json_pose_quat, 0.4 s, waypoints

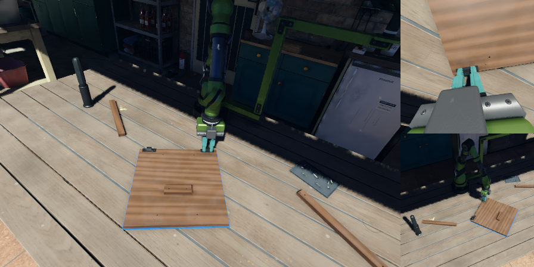R 238 135 32, 0 0 -100, 62 -79 0, 17. Camera 792 431 593, -67 -40 -62, -57 82 8
{"arm": {"position": [0.238, 0.135, 0.032], "rotation": [0.001, -0.945, -0.328, 0.001], "gripper": 0.017}}

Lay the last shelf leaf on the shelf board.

{"arm": {"position": [0.238, 0.135, 0.033], "rotation": [0.002, -0.945, -0.328, 0.001], "gripper": 0.027}}
